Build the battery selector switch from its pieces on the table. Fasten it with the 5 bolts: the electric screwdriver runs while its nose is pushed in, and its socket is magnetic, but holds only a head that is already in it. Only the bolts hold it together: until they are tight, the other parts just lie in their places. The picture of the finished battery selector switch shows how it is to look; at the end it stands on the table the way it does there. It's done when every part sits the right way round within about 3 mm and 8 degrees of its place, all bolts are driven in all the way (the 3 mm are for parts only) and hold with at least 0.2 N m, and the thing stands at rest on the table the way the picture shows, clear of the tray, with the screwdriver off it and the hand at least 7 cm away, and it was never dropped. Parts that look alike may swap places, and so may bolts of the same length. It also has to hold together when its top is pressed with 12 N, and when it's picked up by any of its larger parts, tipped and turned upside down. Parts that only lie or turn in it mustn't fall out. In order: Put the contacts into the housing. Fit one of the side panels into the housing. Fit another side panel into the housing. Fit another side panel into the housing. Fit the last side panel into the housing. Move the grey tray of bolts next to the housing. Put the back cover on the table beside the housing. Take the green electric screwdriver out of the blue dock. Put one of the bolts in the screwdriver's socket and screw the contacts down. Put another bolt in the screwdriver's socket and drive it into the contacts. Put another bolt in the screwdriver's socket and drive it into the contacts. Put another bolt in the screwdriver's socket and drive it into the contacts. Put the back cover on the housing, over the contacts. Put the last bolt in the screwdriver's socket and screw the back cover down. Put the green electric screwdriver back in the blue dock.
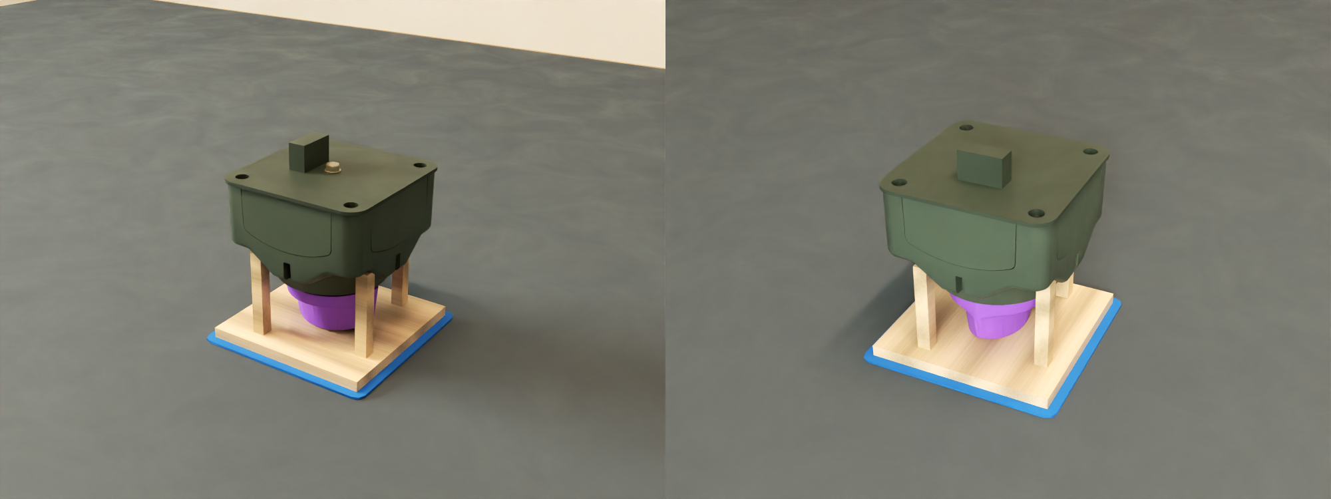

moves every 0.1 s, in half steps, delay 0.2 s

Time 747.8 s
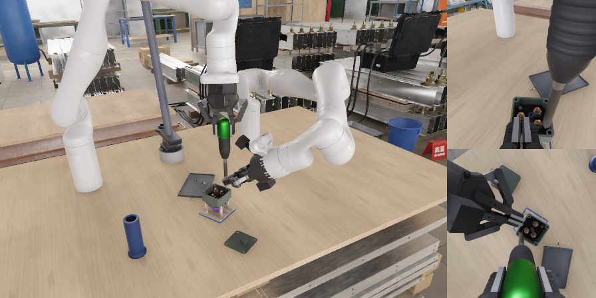C525 R497585459500600500400500508032e428489493 L498618448429555544553501585002e575562487

R496516503
R499512502
R499510502
R500508500
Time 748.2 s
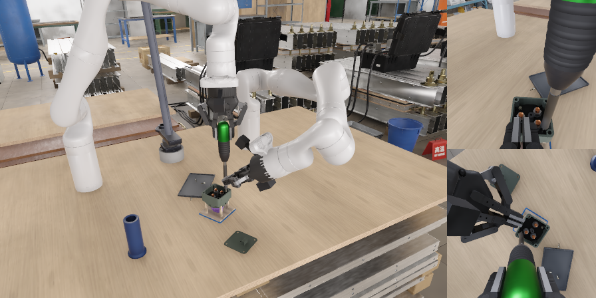C525 R496588459500600500400500508032e428490493 L498618448429555544553501585002e575562487

R500504500
R500502500
hold
R500502500
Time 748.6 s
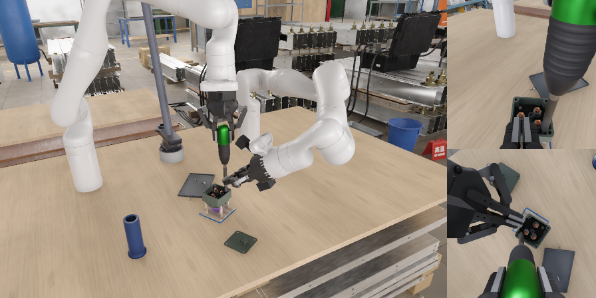C525 R496590460500600500400500507032e428490493 L498618448429555544553501585002e575562487

R497504501
hold
R498506499
R500510500501500503500
R500512500
R497512501
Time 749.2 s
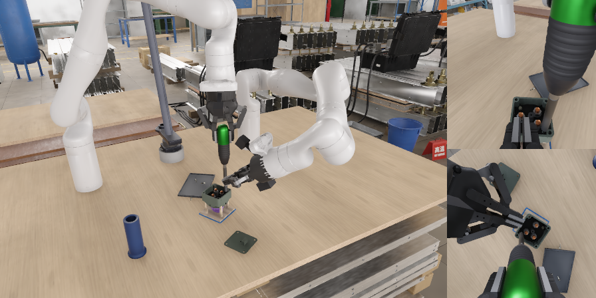C525 R496590460501600500400501507032e428490493 L498618448429555544553501585002e575562487

hold
hold
hold
hold
